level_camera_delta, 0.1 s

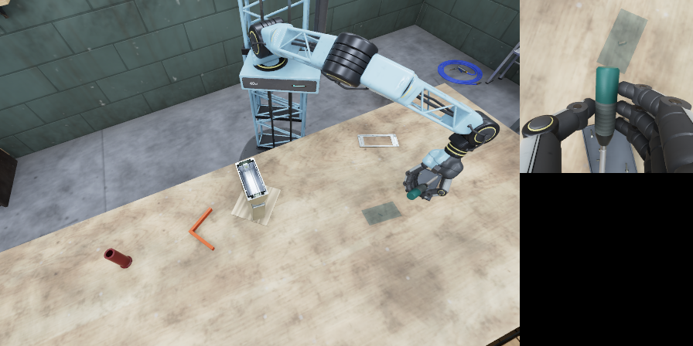R 519 884 492, -33 91 -24, -59 0 81, 25, tips 0 -26 175, 30 23 178, 0 23 178, -30 23 178. Base. Camera 970, -8 82 56, 100 10 0

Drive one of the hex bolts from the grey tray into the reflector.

R493497497500500500485t500521492i500487496m500489497r500488496 B500500500
